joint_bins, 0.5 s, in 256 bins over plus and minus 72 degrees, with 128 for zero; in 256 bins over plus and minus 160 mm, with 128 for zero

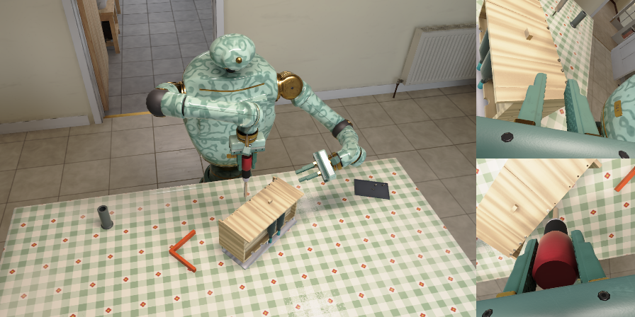R joints 130 11 -101 83 -95 108 33, 485 -16 365, 2 0 -100, 1 -100 0, 36. L joints 29 49 -10 108 -92 95 -63, 440 201 237, 0 -93 -36, -90 -16 41, 22. Torso joints 286. Base. Camera 1487 -243 1318, -73 14 -67, 18 98 1

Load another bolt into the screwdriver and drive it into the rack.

126 129 128 130 127 126 130 0 108 159 140 126 126 137 151 67 128 128 128 128
